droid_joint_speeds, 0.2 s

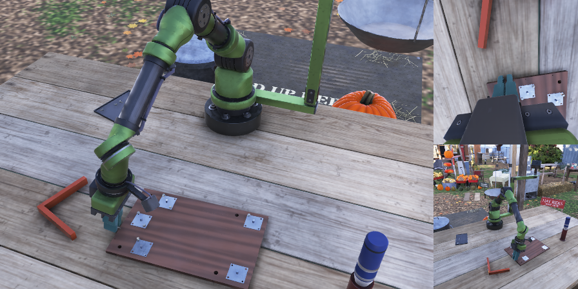R joints 3 44 -4 83 -27 59 71, 499 -101 798, 2 -20 -98, -100 -7 -1, 7. Camera 966 331 1502, -72 -29 -64, -36 93 -1

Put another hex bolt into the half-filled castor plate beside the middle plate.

[0.00, 0.03, 0.00, -0.01, 0.01, -0.03, 0.02, 0.92]
